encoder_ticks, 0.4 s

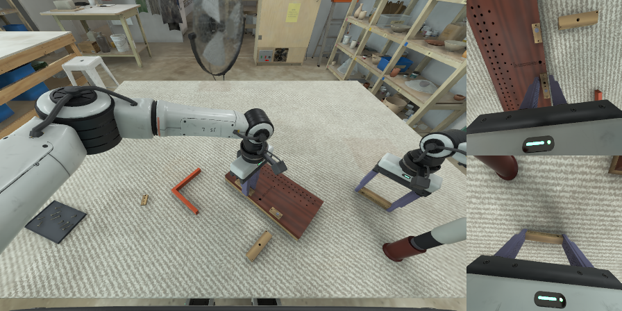R joints 90 74 -113 88 -89 67 -120, 426 -490 14, 0 0 -100, 73 68 0, 91. L joints 89 1 -104 79 -88 76 -57, 439 -53 52, -1 -1 -100, -72 70 0, 26. Torso joints 332. Base. Head 0 48. Camera 149 0 539, 67 0 -74, 0 -100 0
3074,2892,762,3046,1037,2811,687,91,3059,2061,859,2946,1049,2907,1402,26,332,0,0,2048,2048,2594

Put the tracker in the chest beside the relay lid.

3095,2905,776,3060,1036,2846,688,81,3076,2065,872,2956,1062,2923,1404,26,332,0,0,2048,2048,2594
